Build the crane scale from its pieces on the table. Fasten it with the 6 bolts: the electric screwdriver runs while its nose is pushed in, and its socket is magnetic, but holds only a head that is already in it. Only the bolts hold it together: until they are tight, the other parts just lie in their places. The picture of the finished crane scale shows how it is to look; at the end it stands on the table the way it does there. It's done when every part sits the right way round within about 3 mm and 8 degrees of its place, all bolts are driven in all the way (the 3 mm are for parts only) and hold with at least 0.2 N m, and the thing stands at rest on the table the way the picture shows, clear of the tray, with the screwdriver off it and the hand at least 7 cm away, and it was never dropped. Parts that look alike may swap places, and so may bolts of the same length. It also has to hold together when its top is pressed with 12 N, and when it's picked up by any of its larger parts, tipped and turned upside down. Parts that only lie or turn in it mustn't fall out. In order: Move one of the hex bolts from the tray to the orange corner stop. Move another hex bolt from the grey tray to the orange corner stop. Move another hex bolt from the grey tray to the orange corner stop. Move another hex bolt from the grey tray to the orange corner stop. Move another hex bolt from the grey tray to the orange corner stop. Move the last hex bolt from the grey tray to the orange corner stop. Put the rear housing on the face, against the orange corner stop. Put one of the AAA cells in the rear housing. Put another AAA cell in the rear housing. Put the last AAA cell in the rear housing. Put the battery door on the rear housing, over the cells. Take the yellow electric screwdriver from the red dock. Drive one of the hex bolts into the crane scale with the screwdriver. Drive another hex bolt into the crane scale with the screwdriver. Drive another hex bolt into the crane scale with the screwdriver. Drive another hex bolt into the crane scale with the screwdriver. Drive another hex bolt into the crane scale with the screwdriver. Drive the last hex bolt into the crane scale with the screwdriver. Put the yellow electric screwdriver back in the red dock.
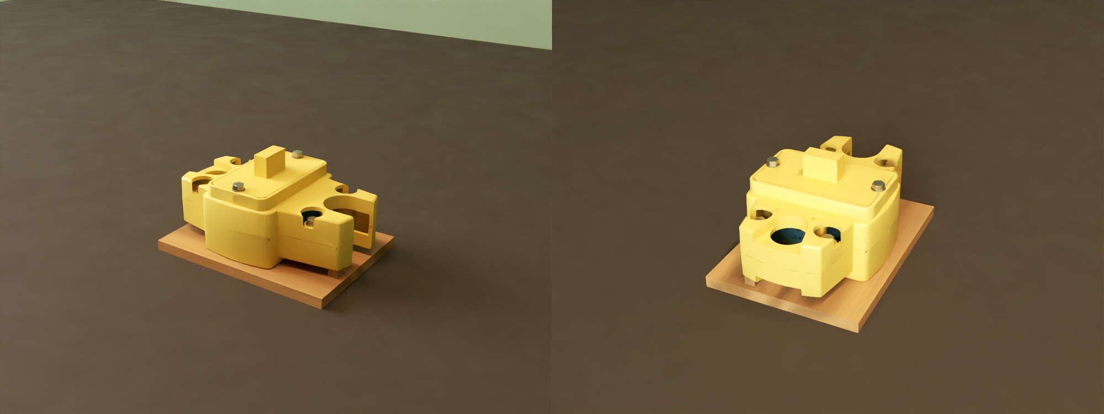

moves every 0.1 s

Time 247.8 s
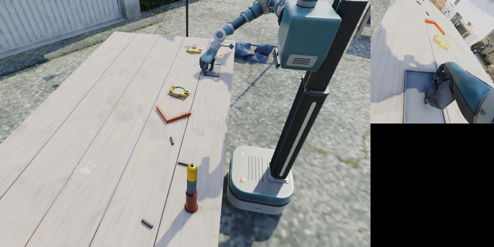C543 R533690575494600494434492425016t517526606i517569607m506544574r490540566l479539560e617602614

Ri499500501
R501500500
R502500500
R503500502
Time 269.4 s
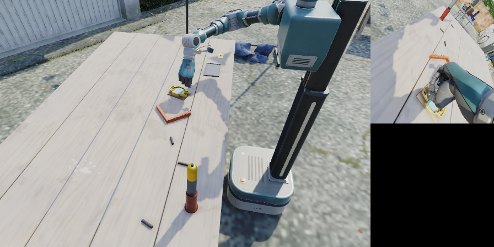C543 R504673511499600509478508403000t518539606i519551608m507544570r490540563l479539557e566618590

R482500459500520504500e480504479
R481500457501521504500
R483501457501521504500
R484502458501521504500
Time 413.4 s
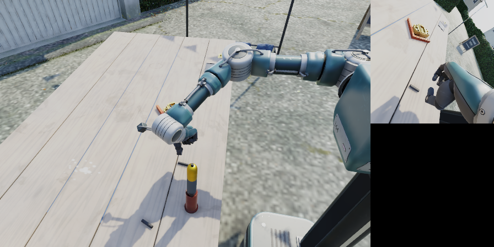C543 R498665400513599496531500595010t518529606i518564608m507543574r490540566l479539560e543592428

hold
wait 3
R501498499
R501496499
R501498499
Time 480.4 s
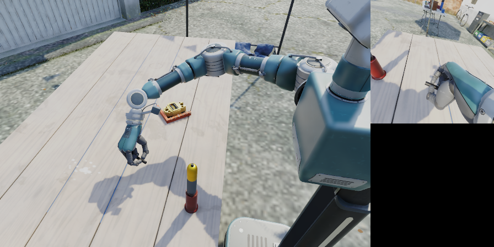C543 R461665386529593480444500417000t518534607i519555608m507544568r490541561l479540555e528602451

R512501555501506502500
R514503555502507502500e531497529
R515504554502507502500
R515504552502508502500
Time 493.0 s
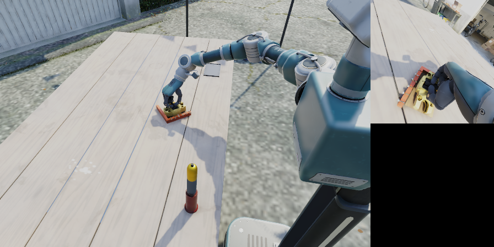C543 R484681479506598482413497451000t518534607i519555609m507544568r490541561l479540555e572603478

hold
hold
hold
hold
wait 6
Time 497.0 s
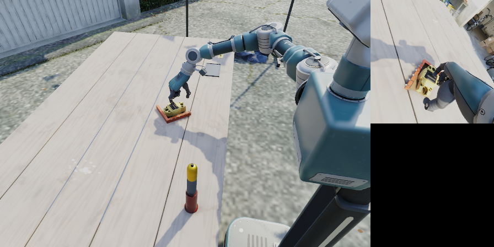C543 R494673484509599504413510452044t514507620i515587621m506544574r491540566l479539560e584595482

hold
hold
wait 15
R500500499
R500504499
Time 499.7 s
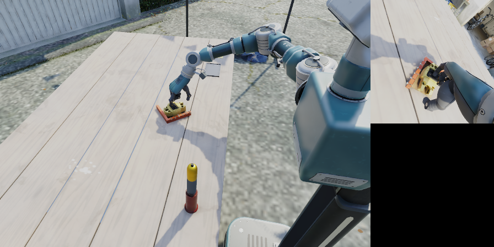C543 R494677484509599505413510452044t515507620i515589620m506544574r491540566l479539560e583596481

Ri500498501
hold
R501498499
R501496499
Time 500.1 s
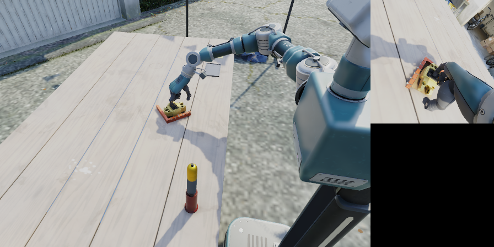C543 R494677484509599505413510452044t515507620i515588621m506544574r491540566l479539560e583596481

R501492499i500497500
R501488499
R501486498i500499500
R500486498i500501500
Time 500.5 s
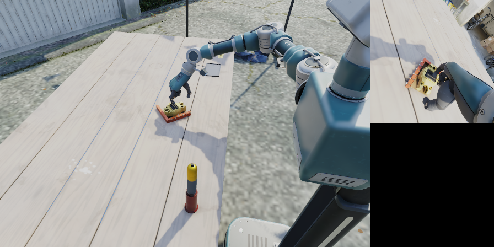C543 R494672484509599505413511452043t515507620i515586621m506544574r491540566l479539560e585595482

R500488498
R500491499
R501495499
hold
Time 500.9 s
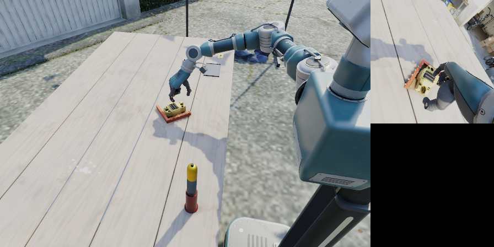C543 R494670484509599505413511452044t515507620i515587621m506544574r491540566l479539560e585594482

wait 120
R501498499
R501495499
R501491500500501500500t500503495i500496493
R500488500500503500500t501510486i501491486
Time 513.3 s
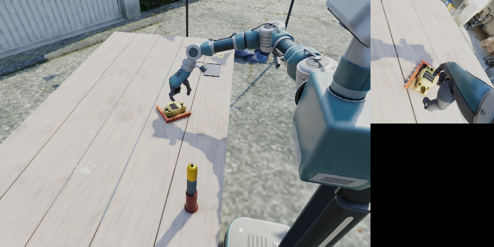C543 R494668484509599505413511453042t515508619i515585620m506544574r491540566l479539560e586594482

R500488499500507501500t501511487i502489488
R500490498499512502500t501510491i502490493
R501494499499515502500t501509498i501490499
R502498499499518502500t501510500i500495500
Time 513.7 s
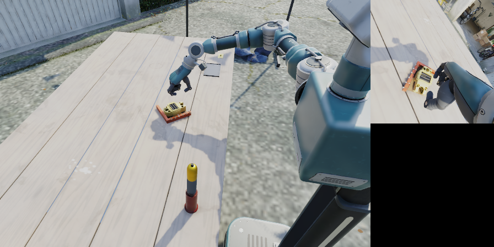C543 R494665485508600503406509466022t517521606i517572608m506544574r491540566l479539560e589593482

R501500499500519503500i500495500
R501500499500519503500t499497499i500498499
R501499498500519503500t499498498i501494497m500500498r500501498l500500498
R501499498500519503500t500506497i502488495m500500497r500500497l501500497
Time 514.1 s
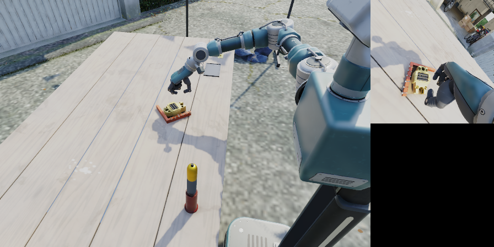C543 R494665485505600500401505491016t516524606i517567607m506544574r490540566l479539559e594592482

R501499498500519503500t502513496i503485494m500500497
R501500498500518503500t502513496i502488496m500500497r500500497l501501497
R501500499500516502500t500497502i498508504m500500503r499500502l500500502
R501500499500511502500m500500502l500500502
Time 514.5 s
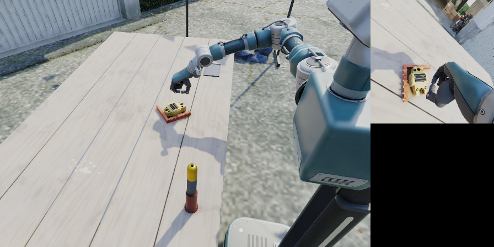C543 R494665484501600500401501516000t518536603i520554603m506543571r490540563l479540556e596592482

R501499499501507501500r500500502
Rm500500501r500500502l500500501
R500499499500501500500l500500501
Rr500500501
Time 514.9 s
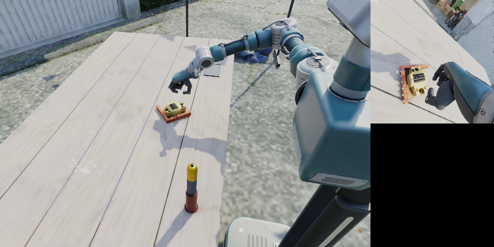C543 R494665485500600500403500522011t517528606i517565607m506543574r490540566l479539559e596592482

hold
R501499498
B499498500
B498493500
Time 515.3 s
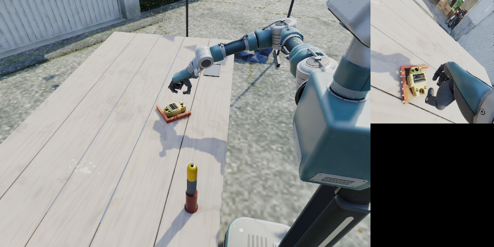C543 R494665485500600500402500522011t517528606i517566607m506543574r490540566l479539559e596592482

B497487500
B495482500
B494477500
B492472500
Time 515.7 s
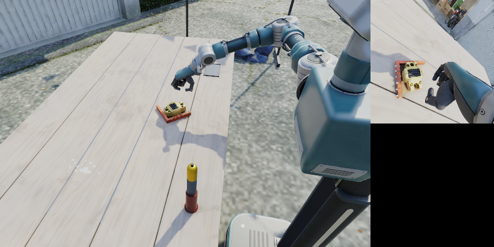C543 R497665492500600500402500522011t517528606i517566607m506543574r490540566l479539559e599592488

B491467500
B489463500
B489459500
B488455500
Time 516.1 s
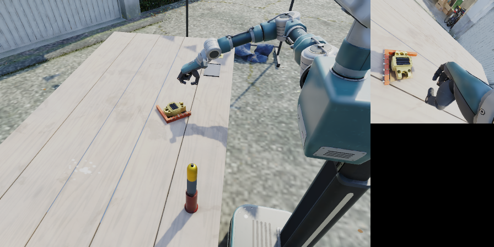C543 R504665506500600500402500522011t517528606i517566607m506543574r490540566l479539559e606592501

B487452500
B486450500
B486449500
B486448500
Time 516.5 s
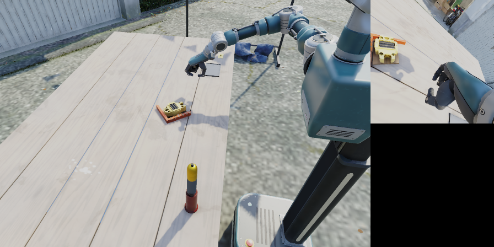C543 R514665525500600500402500522011t517528606i517566607m506543574r490540566l479539559e615592520

B485447500
B485446500
B485446500
B486448500
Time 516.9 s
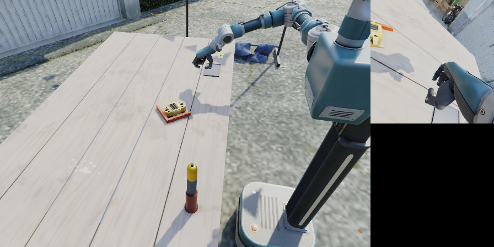C543 R524665545500600500402500522011t517528606i517566607m506543574r490540566l479539559e626592540

B487450500
B487452500
B488455500
B488458500
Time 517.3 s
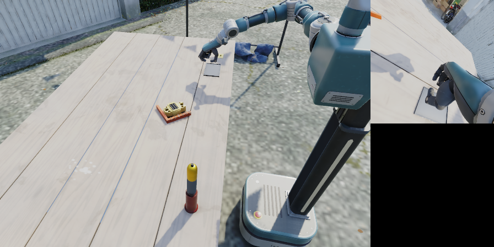C543 R533665562500600500402500522011t517528606i517566607m506543574r490540566l479539559e635592558

B490462500
B491466500
B492471500
B493476500
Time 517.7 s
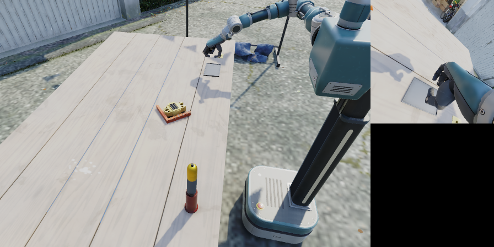C543 R539665574500600500402500522011t517528606i517566607m506543574r490540566l479539559e641592571

B494481500
B496486500
B498491500
hold
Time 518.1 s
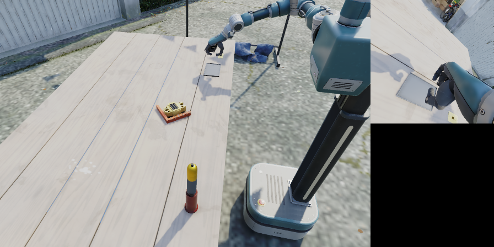C543 R542665579500600500402500522011t517528606i517566607m506543574r490540566l479539559e644592577

hold
hold
hold
hold
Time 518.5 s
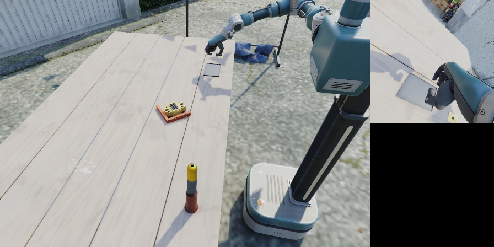C543 R541665579500600500402500522011t517528606i517566607m506543574r490540566l479539559e644592577

hold
hold
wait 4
R501499500
R503501505
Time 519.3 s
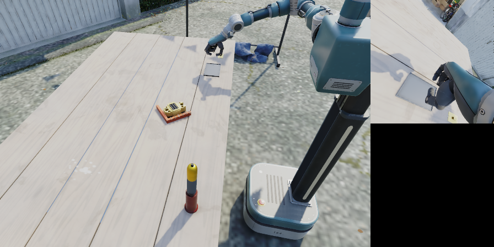C543 R542665579500600500402500522011t517528606i517566607m506543574r490540566l479539559e644592577

R506503512
R510506523
R512508533
R514510542
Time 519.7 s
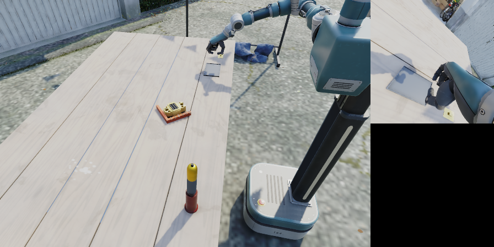C543 R545668590500600500402500522011t517528606i517566607m506543574r490540566l479539559e646592577

R515510546
R516506547
R517503546
R518505544
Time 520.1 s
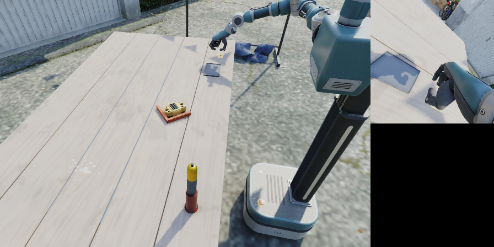C543 R552671609500600499402500522011t517528606i517566607m506543574r490540566l479539559e646592577

R518510542
R516515537
R513518531
R510516521
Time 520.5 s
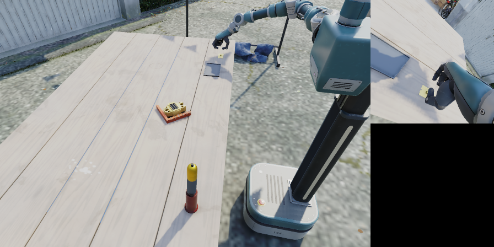C543 R557677624500600499402500522011t517528606i517566607m506543574r490540566l479539559e642595577

R507511512
R504504504
R501500500
hold
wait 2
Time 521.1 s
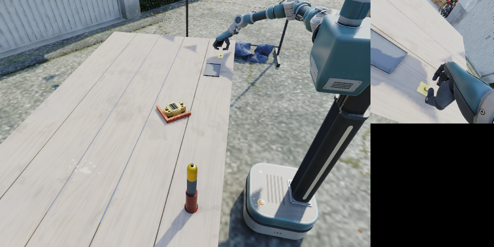C543 R558680626500600500402500522011t517528606i517566607m506543574r490540566l479539559e640597576

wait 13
R501500499
R501502499
R502506500
R503511502
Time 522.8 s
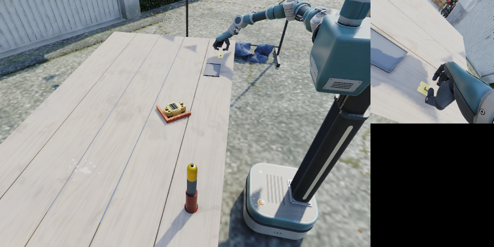C543 R559681627500600500402500522011t517528606i517566607m506543574r490540566l479539559e640598576

R503515504
R502516504
R501514503501501500500e487509498
R501511501
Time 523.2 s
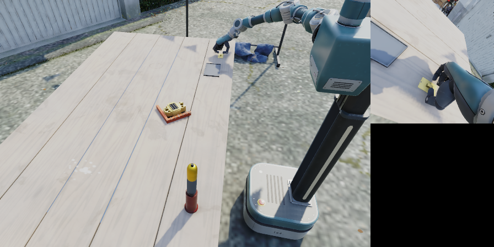C543 R559688629500600500402500522011t517528606i517566607m506543574r490540566l479539559e636601576

R501508500
R502506499
R501502499
hold
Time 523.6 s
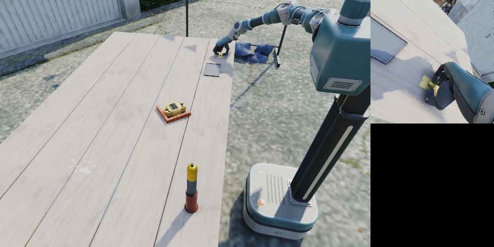C543 R559690629500600500403500523011t517528606i517566607m506543574r490540566l479539559e635603575

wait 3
Rt500501500i500499500
Rt500505500i500495500
hold
Ri500495500
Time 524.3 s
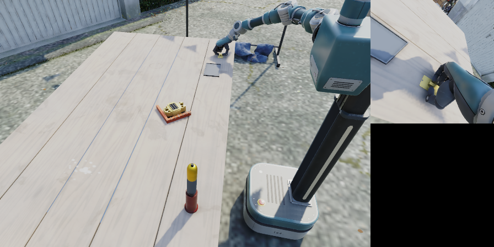C543 R560690629500600500403500523006t517532606i518562608m506543574r490540566l479539559e635603575

Ri500495500
Rt500501500i500495500
Rt501502500i501495500
Rt501503500i501495500
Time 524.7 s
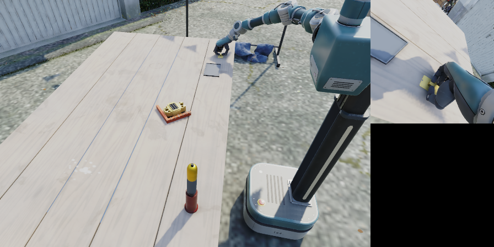C543 R560690629500600500403500523001t517534606i518557608m506543574r490540566l479539559e635603575

Rt500503500i500495500
Rt500499500i500499500
Rt500501499i500498498m500500499r500500499l500500499
Rt500502498m500500497r500500497l500500497
